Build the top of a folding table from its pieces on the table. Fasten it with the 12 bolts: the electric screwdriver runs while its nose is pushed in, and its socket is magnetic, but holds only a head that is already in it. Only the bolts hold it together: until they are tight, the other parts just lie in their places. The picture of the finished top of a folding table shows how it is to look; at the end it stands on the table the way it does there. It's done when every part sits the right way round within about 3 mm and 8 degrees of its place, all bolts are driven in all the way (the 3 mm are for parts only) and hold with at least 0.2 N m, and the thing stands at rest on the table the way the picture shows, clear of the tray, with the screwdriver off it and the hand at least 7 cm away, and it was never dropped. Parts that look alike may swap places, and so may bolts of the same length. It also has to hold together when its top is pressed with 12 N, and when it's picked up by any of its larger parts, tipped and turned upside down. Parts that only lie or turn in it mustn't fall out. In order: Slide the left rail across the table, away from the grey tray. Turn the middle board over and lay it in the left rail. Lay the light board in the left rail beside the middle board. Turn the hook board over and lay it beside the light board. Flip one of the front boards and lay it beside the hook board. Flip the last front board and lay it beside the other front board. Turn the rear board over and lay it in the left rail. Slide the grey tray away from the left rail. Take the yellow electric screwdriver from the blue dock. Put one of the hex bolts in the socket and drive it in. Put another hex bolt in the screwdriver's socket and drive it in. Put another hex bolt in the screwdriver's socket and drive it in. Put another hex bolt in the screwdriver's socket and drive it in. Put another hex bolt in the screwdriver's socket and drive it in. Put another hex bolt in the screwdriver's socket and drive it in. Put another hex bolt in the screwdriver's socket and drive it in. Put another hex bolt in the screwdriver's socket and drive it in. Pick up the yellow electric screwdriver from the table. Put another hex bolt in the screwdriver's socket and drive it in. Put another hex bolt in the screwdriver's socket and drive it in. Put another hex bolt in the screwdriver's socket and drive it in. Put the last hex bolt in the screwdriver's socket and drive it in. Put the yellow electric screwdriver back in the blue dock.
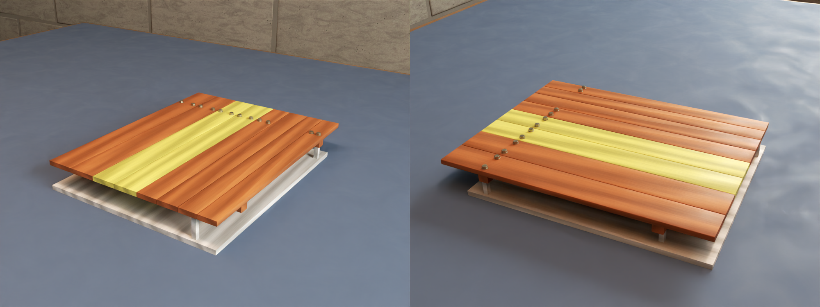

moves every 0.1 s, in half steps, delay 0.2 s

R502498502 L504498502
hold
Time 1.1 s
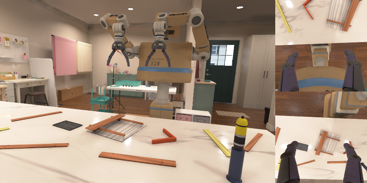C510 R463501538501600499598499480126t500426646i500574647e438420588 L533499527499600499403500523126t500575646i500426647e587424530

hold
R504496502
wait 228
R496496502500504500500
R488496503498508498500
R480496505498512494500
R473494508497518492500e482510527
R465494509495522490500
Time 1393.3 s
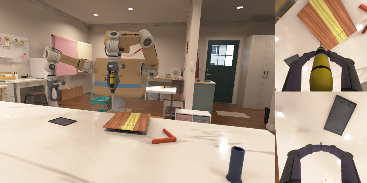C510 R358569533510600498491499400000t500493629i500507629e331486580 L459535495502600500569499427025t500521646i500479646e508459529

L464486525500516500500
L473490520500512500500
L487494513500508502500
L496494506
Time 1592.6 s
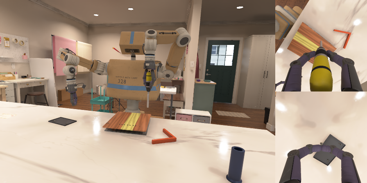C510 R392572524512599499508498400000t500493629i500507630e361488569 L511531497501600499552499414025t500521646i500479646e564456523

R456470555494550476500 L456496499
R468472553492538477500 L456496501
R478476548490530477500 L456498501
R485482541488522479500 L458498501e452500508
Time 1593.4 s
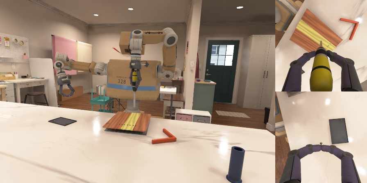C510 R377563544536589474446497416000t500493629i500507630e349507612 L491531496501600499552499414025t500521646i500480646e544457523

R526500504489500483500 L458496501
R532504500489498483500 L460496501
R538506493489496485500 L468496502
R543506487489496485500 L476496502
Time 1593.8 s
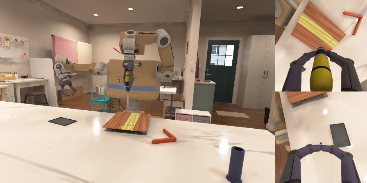C510 R381563546547581466443498418000t500493629i500506629e350514620 L481531496501600499552499414025t500521646i500480646e534459525

R551508482489494483500t500502499 L486496501
R554510478489492483500 L494498500
R556510476489492483500
R562512473489494483500
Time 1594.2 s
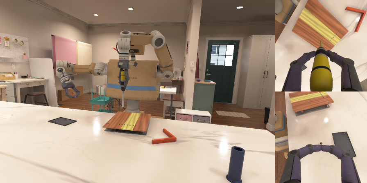C510 R390565543557572461446498416000t500493629i500506629e351517622 L475531495501600499552499414025t500521646i500480646e527460527

R566512469489494483500
R566512467489494485500
R568512465487494483500
R569514463489496483500e494494440
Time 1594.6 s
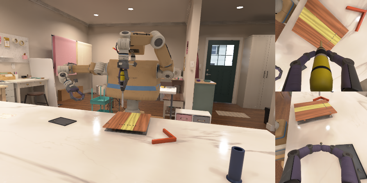C510 R403568537568562460450498413000t500493629i500506629e350514618 L474531495501600499552499414025t500521646i500480646e527461527

R571514463489498483500 Le498500502
R573512462489498485500e499512430
R575512460489498485500 Le498498498
R571514461491500483500e508530425
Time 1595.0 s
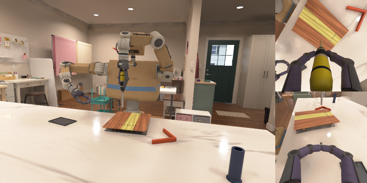C510 R418572528576550459454498411000t500493629i500506629e348512605 L474531495501600499551499414025t500521646i500480646e527461527

R571508461491502485500
R571512463491502485500
R571506463491504485500
R570508465491506487500
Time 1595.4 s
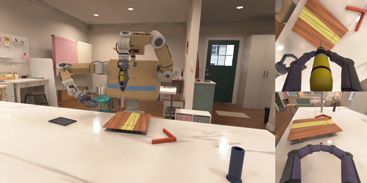C510 R433575520582539457454498411000t500493629i500506629e350516589 L474531495501600499552499414025t500521646i500480646e527461527

R568508467491506487500
R566506469491508487500
R564504471493510488500i500496498
R562502471493512488500e537544455
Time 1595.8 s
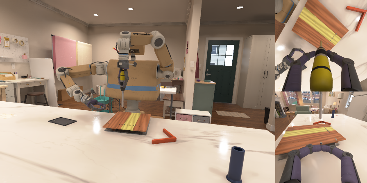C510 R446577512584529454452497412000t500493629i500506629e355525576 L474531495501600499552499414025t500521646i500480646e527460527

R558502474491512489500
R554502476491514491500
R551500480493516492500
R549498484493516492500
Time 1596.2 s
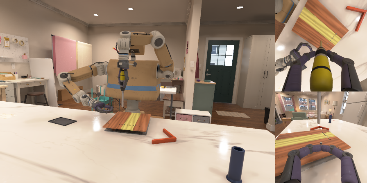C510 R461578505582517446445498416000t500493629i500506629e363535567 L474531495501600499552499414025t500521646i500480646e527460527

R545496487493516492500
R539496489494518494500e541544485
R535494491494520494500
R532492496496522494500
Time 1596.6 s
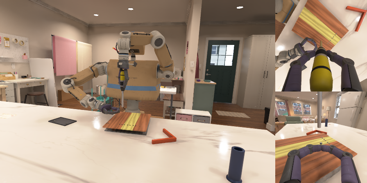C510 R471578501577510437436497423000t500493629i500506629e371545563 L474531495501600499552499414025t500521646i500480646e527460527

R528490500496522496500
R522490504496524498500
R519490507498524498500
R515488507498522498500e542536505
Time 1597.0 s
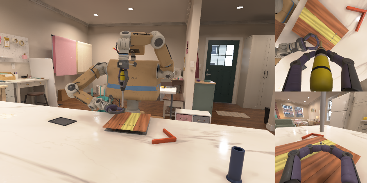C510 R477577499568505427427498432000t500493629i500506629e379554562 L474531495501600499552499414025t500521646i500480646e527460527

R512486505498518498500
R510488501498514500500
R508490495500510500500
R508490493
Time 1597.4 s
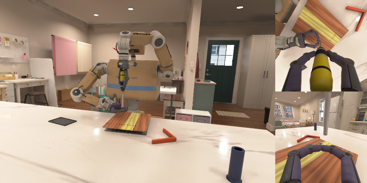C510 R480575499555503416416497445000t500493629i500506629e388562563 L474531495501600499552499414025t500521646i500480646e527460527

R508492495500502500500
R506492496i500496497
R504496498
hold
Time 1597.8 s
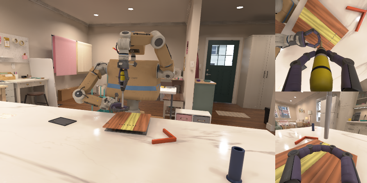C510 R481573498551503414414498449000t500493629i500506629e391564563 L474531495501600499552499414025t500521646i500480646e527460527

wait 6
R502496502
hold
hold
hold
hold
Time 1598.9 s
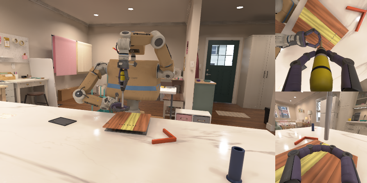C510 R482573497550503414414498449000t500493629i500506629e392564563 L474531495501600499552499414025t500521646i500480646e527460527

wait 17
L502496504500502500500
R498496500t500502500 L502496504500506500500
R494494498 L502496502500508500500
R492492497 L502496502500506500500
R492492497 L502496502498504500500
R494492496
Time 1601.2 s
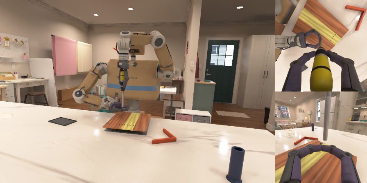C510 R481573497550503414414498449000t500494629i500506629e391564563 L474531496501600499549499413025t500521646i500480646e527460528

R496494498
R498494500
hold
hold
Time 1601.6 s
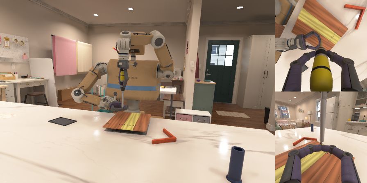C510 R479572496550503414414498449000t500494629i500506630e389562562 L474531495501600498547498412025t500521646i500480646e527460528

R502496502
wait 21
L502500504
hold
hold
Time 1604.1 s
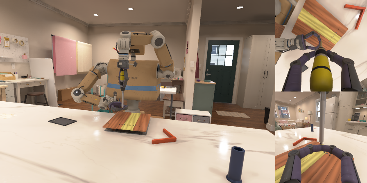C510 R479571496550503414414498449000t500494629i500506630e389562562 L474531495501600498547498412025t500521646i500480646e527460528

L502498504500498502500
L502498504500492502500
L504496502500488500500
L502496502500486500500
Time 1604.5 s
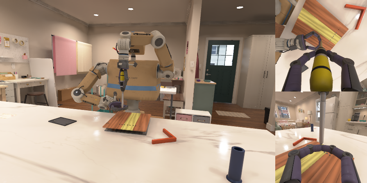C510 R479571496550503414414498449000t500494629i500506630e389562562 L474532496501600499547498412025t500521646i500480646e527460527

L502498502500486500500
L502498502500488500500
L502496502500490500500
L502496504500490500500
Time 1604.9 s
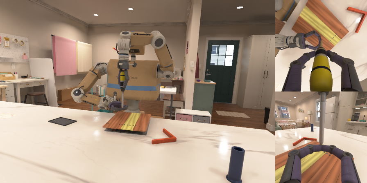C510 R479571496550503414414498449000t500494629i500506630e389562562 L474532495501600499556498417025t500521646i500480646e527461527

L502498504500490500500
L502498502500492500500
L502496502500492500500
L502496504500492500500
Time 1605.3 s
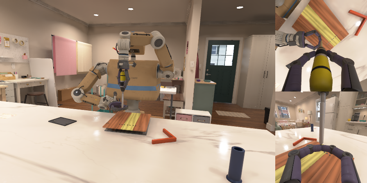C510 R479571496550503414414498449000t500494629i500506630e389562562 L474532495501600499562498421025t500521646i500480646e527461526

L502498504500494500500
L504498502500494500500
L504498502500492502500
L502496504500492502500
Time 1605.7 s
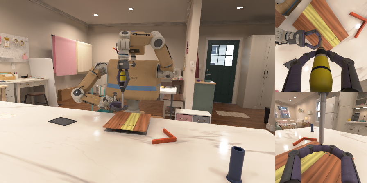C510 R479571496550503414414498449000t500494629i500506630e389562562 L474532495501600499566498425025t500521646i500480646e526461526

L502496504500494500500
L502498502500494500500
L502498502500494500500
L502496502500492500500
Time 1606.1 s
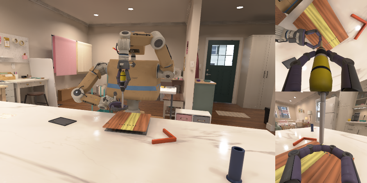C510 R479571496550503414414498449000t500494629i500506630e389562562 L474532495501600499570498428025t500521646i500480646e527462526

L502496504500492500500
L502496504500492500500
L504498502500492500500
L502498502500490500500
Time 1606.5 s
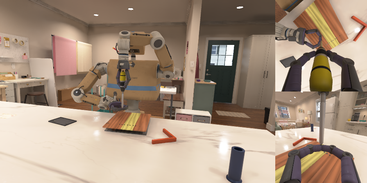C510 R479571496550503414414498449000t500494629i500506630e389562562 L474532495501600499573498432025t500521646i500480646e526462526

L502496502500490500500
L502496504500488500500
L504498504500484500500
L504498504500482500500
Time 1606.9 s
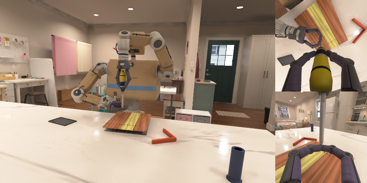C510 R479571496550503414414498449000t500494629i500506630e389562562 L474532494501600499578498438025t500521646i500480646e526462526

L502498502500482500500
L502496502500492500500
L502496504500502500500
hold
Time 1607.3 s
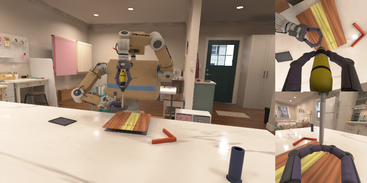C510 R479571496550503414414498449000t500494629i500506630e389562562 L475532494502600499584498446025t500521646i500480646e525463525

hold
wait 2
Le493518486
Le493518486
hold
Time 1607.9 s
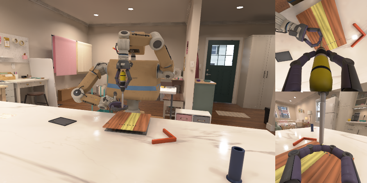C510 R479571496550503414414498449000t500494629i500506630e389562562 L474532494502600499585498447025t500521646i500480646e525463525

hold
hold
hold
hold
hold
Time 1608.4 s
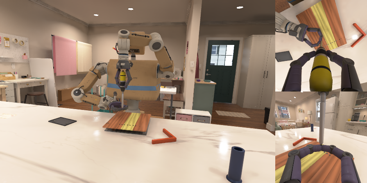C510 R479571496550503414414498449000t500494629i500506630e389562562 L474532494501600499585498447025t500521646i500480646e525465524

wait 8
L502498502500496500500
L502498504500492500500
L502498504500490502500
L504498504500488502500
L504498502500488500500
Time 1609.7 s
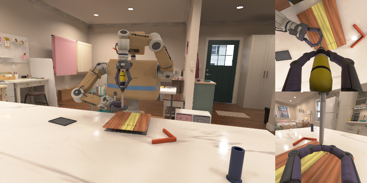C510 R479571496550503414414498449000t500494629i500506630e389562562 L474532494502600499587498450025t500521646i500480646e524465524

L502498502500488500500
L502498504500488500500
L502498504500488500500
L502498502500488500500
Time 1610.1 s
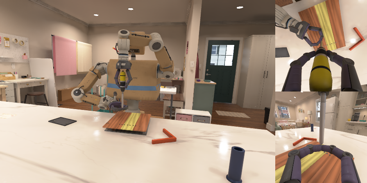C510 R479571496550503414414498449000t500494629i500506630e389562562 L475532494501600499591498458025t500521646i500480646e525465523

L504498502500488500500
L504496504500488500500
Ri500495496 L502496504500488502500
L502498502500488500500
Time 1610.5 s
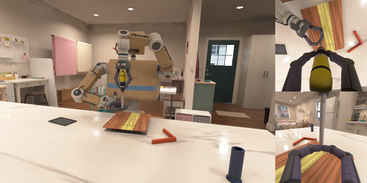C510 R479571496550503414414498449000t500494629i500506630e389562562 L475532494502600499594498466025t500521646i500479646e524465524

L504498502500488500500
L502498504500488500500
L502498504500488500500
L502496502500488500500
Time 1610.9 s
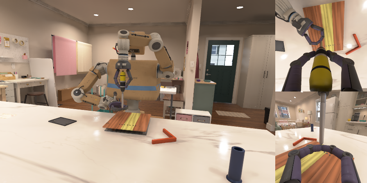C510 R479571496550503414414498449000t500494629i500506630e389562562 L475532493502600499597498475025t500521646i500479646e524465524

L502496502500488502500
L504498504500488502500
L504498504500488500500
L502496502500488500500
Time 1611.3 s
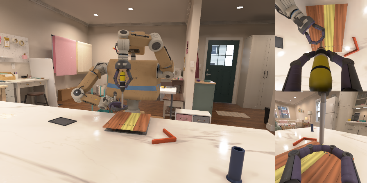C510 R479571496550503414414498449000t500494629i500506630e389562562 L475532493501600499599499484025t500521646i500480646e524465524

L502496502500490500500
L502498504500490500500
L502498504500488500500
L502498504500488500500
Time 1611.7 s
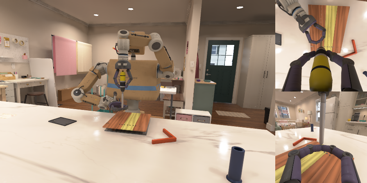C510 R479571496550503414414498449000t500494629i500506630e389562562 L475532493502600500600498492025t500521646i500479646e524465524

L504498502500488500500
hold
L502496504500502502500
L502496504500506500500
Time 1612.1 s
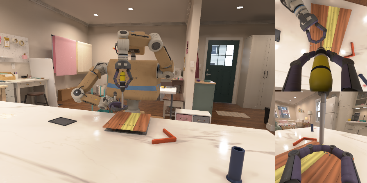C510 R479571496550503414414498449000t500494629i500506630e389562562 L475532493502600500600498501025t500521646i500479646e524465524

hold
hold
hold
hold
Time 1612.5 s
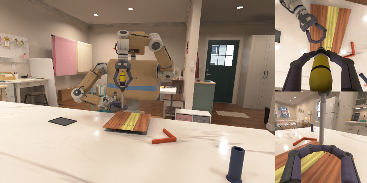C510 R479571496550503414414498449000t500494629i500506630e389562562 L475532493502600500600498498025t500521646i500479646e524465524

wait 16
L504494504e500496506
hold
hold
L502496502
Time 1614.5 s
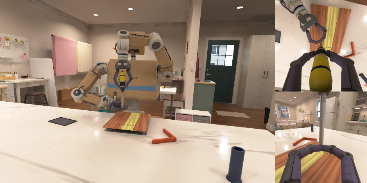C510 R479571496550503414414498449000t500494629i500506630e389562562 L475532493502600500600498498025t500521646i500479646e524464525

hold
hold
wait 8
L502500504
hold
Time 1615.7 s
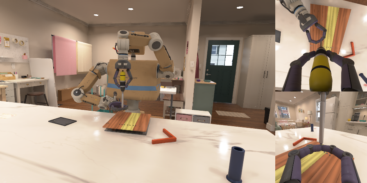C510 R479571496550503414414498449000t500494629i500506630e389562562 L475532493502600500600498498025t500521646i500479646e524464525

hold
L502498504
L502498504500504502500
L504498504500510502500
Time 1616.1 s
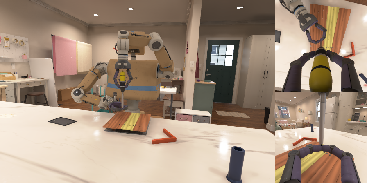C510 R479571496550503414414498449000t500494629i500506630e389562562 L475532493502600500600498498025t500521646i500479646e524464525

L504498502500512500500
L502496502500512500500
L502496504500512500500
L504498504500512500500
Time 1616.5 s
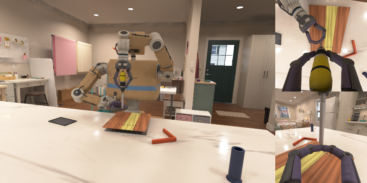C510 R479571496550503414414498449000t500494629i500506630e389562562 L475532493502600500600498492025t500521646i500479646e525464524

L504498502500512500500
L502496502500512500500
L502496504500512500500
L502496504500512500500
